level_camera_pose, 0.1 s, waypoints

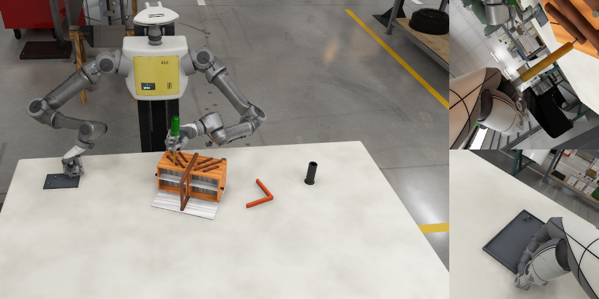R -611 1327 1512, 15 97 -17, -95 9 -30, 0, tips 19 44 122, 20 57 123, 7 47 74, -11 44 67. L -167 1053 1374, -31 6 -95, 95 -5 -31, 0, tips 23 -65 115, 22 -42 71, 5 -40 72, -11 -37 65. Base. Camera 1333, 3 60 80, 100 -5 0
R347832628515597483405509470000t500500500i500500500m500500500r500500500 L458763594469506405595495469000t500500500i500500500m500500500r500500500 B500500500

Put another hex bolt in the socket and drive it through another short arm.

R347832628515597483405509471000t499501500i500499499 L458763594469507405595495469000t502493495i501493488m500490492r499490492
